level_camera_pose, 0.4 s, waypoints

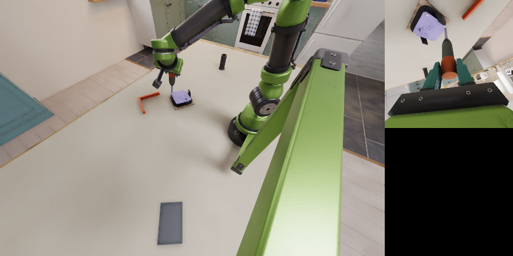R -91 315 538, -5 71 70, -96 -24 17, 37. Camera 1297, 0 81 59, 100 0 0
R477579385495571570404476517037

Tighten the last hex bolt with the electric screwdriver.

R478569386498582558403485518027
